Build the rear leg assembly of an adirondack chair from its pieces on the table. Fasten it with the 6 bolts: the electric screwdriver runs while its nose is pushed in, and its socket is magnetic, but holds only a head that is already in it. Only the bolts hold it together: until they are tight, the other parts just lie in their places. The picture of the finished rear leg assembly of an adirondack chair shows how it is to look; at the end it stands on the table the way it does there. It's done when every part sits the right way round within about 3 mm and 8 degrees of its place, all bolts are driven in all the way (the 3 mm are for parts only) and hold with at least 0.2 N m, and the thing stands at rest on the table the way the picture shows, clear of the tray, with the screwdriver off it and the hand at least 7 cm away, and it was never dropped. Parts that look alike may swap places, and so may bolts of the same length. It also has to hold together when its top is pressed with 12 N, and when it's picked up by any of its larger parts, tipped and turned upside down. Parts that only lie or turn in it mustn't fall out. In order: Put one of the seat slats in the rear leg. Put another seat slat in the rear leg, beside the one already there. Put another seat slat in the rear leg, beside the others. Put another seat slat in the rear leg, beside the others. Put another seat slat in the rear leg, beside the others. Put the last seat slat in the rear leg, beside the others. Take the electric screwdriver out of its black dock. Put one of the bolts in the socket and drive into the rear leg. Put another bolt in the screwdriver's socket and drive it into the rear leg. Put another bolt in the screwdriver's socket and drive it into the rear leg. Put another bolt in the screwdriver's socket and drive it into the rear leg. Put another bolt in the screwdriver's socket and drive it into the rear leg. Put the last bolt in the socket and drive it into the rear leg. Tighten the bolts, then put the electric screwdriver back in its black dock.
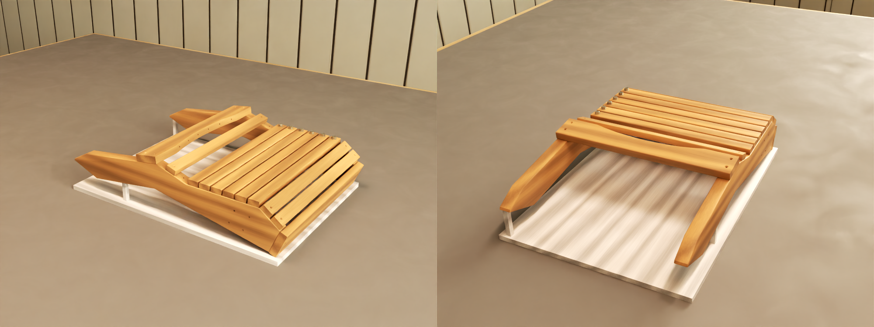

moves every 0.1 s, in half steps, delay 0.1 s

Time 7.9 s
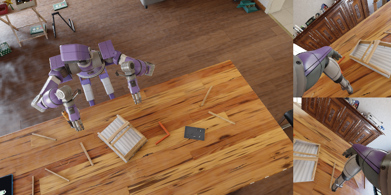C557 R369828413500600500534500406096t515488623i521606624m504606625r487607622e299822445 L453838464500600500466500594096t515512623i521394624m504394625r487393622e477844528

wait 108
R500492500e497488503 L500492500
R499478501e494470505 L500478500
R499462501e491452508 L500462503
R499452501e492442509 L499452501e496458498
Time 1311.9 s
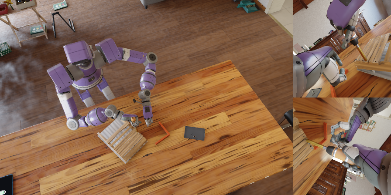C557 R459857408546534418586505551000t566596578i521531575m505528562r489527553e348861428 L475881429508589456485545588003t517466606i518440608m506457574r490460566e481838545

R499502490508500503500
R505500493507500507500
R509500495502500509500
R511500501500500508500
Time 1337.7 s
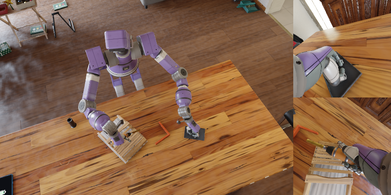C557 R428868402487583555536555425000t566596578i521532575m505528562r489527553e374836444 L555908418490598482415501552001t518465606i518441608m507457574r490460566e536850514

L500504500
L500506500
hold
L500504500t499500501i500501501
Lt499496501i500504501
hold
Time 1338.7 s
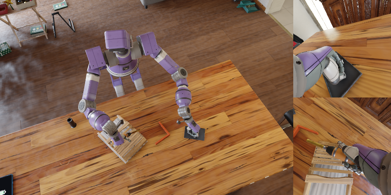C557 R428868402487583555536555425000t566596578i521532575m505528562r489527553e374836444 L555908417490598482415501552000t517460606i519447608m507457574r490460566e536850514

Lt501499499i501502499r500500499
Lt501498498i501503498m500500497r500500497
L499498501
L499488501t500497499i500503499m500500497r500500497
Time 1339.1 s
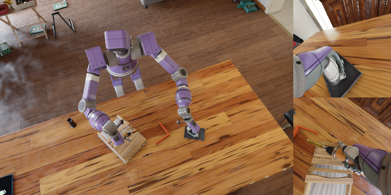C557 R428868402487583555536555425000t566596578i521532575m505528562r489527553e374836444 L555909418490598482415501552000t518461606i520448607m507457573r490460565e536850514

L499474501t500496498i500504498m500500497r500500497
L500464500m500500497
L500474500m500500497r500500497
Lm500500497r500499497
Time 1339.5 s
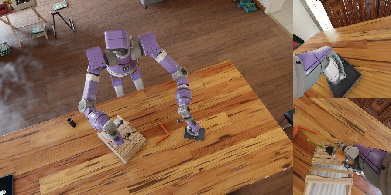C557 R428868402487583555536555425000t566596578i521532575m505528562r489527553e374836444 L554903418490598482415501552000t517461606i519448608m507457569r490460561e537848515

Lm500500497
Lm500500497r500499497
Lm500500497r500499498
Lm500499498
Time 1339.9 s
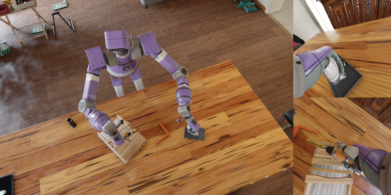C557 R428868402487583555536555425000t566596578i521532575m505528562r489527553e374836444 L555903418490598482415501552000t517461606i519448608m507457565r490459557e537848515

Lr500499499
Lm500499499r500499499
L502498509500506500500
R500500500 L506498516500514500500
L510496526500524500500
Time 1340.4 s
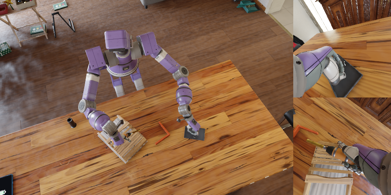C557 R428868402488583555536555425000t566596578i521532575m505528562r489527553e374836444 L555903419489598483417501556000t517461606i519448608m507455563r490457556e539848517

L511496533500534500500
L513496536499538501500
L513498539501538501500
L513496536501536501500
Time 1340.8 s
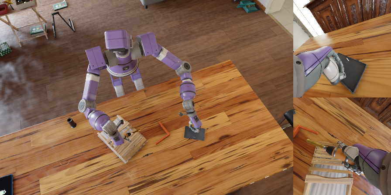C557 R428868402488583555536555425000t566596578i521532575m505528562r489527553e374836444 L557902426485598486433501574000t517461606i519448608m507455563r490457556e545844526

L515498538501536501500
L513498539500538503500
L512496538500538500500
L513496536500536500500
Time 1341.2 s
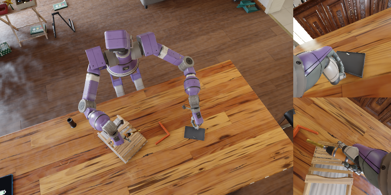C557 R428868402488583555536555425000t566596578i521532575m505528562r489527553e374836444 L560902434482598491455500589000t517461606i519448608m507455563r490457556e550839534

L513496536500538500500
L513496536501536501500
L513496539501538501500
L512496538500538500500
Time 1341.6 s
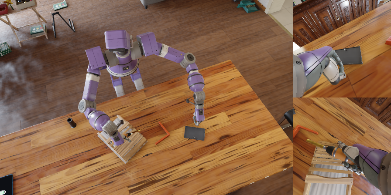C557 R428868402488583555536555425000t566596578i521532575m505528562r489527553e374836444 L562901441480598495476500597000t517461606i519448608m507455563r490457556e552836537

L512496538500538500500e506488510
L512496538500538500500
L512496538501536501500
L512498538501536501500
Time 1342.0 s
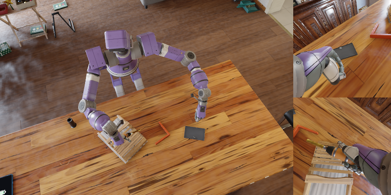C557 R428868402488583555536555425000t566596578i521532575m505528562r489527553e374836444 L564900449480598501503500600000t517461606i519448608m507455563r490457556e553834539

L512498538500538500500
L511498536500538500500
L511496536500538500500
L509496532501532501500
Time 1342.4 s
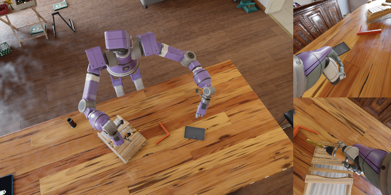C557 R428868402488583555536555425000t566596578i521532575m505528562r489527553e374836444 L567900457481598506528500596000t517461606i519448608m507455563r490457556e553835539

L507496523501524501500
L503498513500514500500
hold
hold
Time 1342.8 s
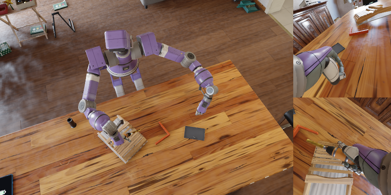C557 R428868402487583555536555425000t566596578i521532575m505528562r489527553e374836444 L568899461481598509542500591000t517461606i519448608m507455563r490457556e553835537

L501500501
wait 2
B499502497
B498506490
B497512480
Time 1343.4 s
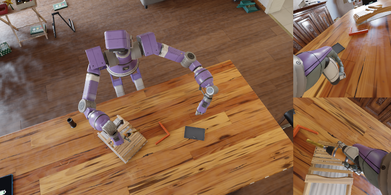C557 R427868402488583555536555425000t566596578i521532575m505528562r489527553e374836444 L568899461481598509543500590000t517461606i519448608m507455563r490457556e553835537

B496519470
B495525462
B494529455
B493533449
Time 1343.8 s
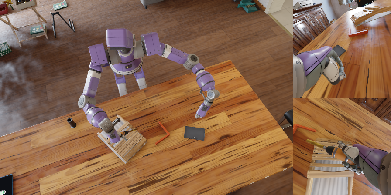C557 R422868407493583556529555422000t566596578i521532575m505528562r489527553e373836452 L567899453482598510551500586000t517461606i519448608m507455563r490457556e558835531

B492536443
R500498500 B492538440
B492538440
B492539439
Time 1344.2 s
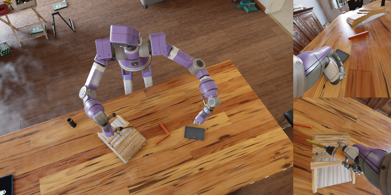C557 R413868418502583556516555418000t566596578i521532575m505528562r489527553e371836470 L564899440484598513564500577000t517461606i519448608m507455563r490457556e567835519

B492537441
B493534445
B494531451
B494527457
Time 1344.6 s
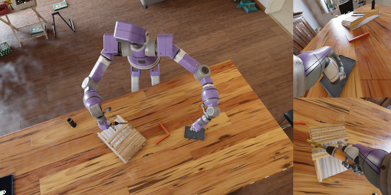C557 R405868430511583555502555416000t566596578i521532575m505528562r489527553e373836489 L558899427486598516576500566000t517461606i519448608m507455563r490457556e574835504

B495522464
B496516474
B497511483
hold
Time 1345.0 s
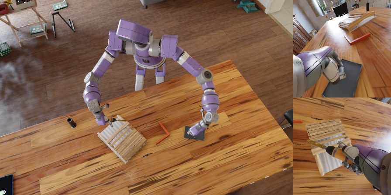C557 R402868438516583554494555417000t566596578i521532575m505528562r489527553e376836501 L553899420488598517582500558000t517461606i519448608m507455563r490457556e577835494

hold
hold
hold
hold
